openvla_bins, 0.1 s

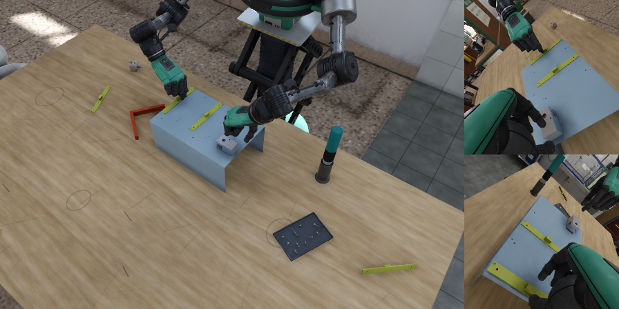R -181 -200 1242, -2 65 76, 77 49 -40, 12, tips 15 29 124, 15 68 125, 6 44 73, -10 41 65, -22 40 58. L 25 -53 1067, -3 64 76, 82 45 -35, 11, tips 15 -28 124, 15 -65 125, 6 -43 74, -10 -40 66, -21 -39 59. Base. Camera 1013, -1 -62 -78

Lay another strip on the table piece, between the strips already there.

122 129 118 128 128 128 31 128 128 128 128 128 128 128 127 129 128 128 128 128 127 129 128 128 128 128 128 128 30 128 128 128 128 128 128 128 128 128 128 128 128 128 128 128 128 128 128
